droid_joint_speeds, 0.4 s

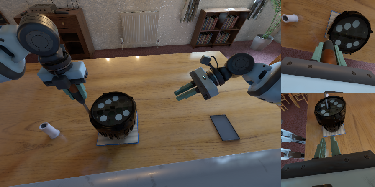R joints 73 65 -57 111 121 -61 -59, 430 -195 269, 0 81 -59, 100 1 0, 16. L joints 110 41 -82 110 95 -98 69, 444 175 307, 1 -1 -100, 0 -100 1, 30. Torso joints 472. Base. Camera 147 -9 629, 65 -8 -75, -12 -99 0

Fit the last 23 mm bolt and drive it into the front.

[0.00, 0.00, 0.00, 0.00, 0.00, 0.00, 0.00, 0.86, 0.00, 0.00, 0.00, 0.00, 0.00, 0.00, 0.00, 0.99, 0.000, 0.000, 0.000, 0.000]
